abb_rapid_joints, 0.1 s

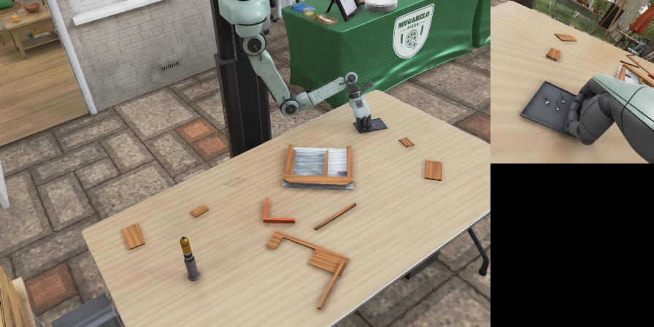R joints -76 17 95 -36 -102 85, 327 495 1, 1 18 -98, 96 -29 -4, 0, tips 22 48 129, 25 63 131, 8 52 84, -14 49 75. Torso joints 554. Base. Camera 1882 -682 1331, -74 24 -63, 37 92 -10
MoveAbsJ [-75.7,17.4,95.2,-36.1,-102.1,85.1], vmax, fine, tool0;
g_MoveTo 0.0;
Set_thumb [22.1,47.7,128.6];
Set_index [25.0,63.2,130.8];
Set_middle [8.3,52.4,84.3];
Set_ring [-13.6,49.3,75.0];
Set_torso [554.4];
Set_base [0.0,0.0,0.0];

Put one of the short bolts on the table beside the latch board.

MoveAbsJ [-75.7,17.2,97.0,-36.3,-103.3,84.1], vmax, fine, tool0;
Set_thumb [22.2,49.1,128.0];
Set_index [24.7,61.9,130.6];
Set_middle [8.2,52.3,84.4];
Set_ring [-13.6,49.1,75.5];
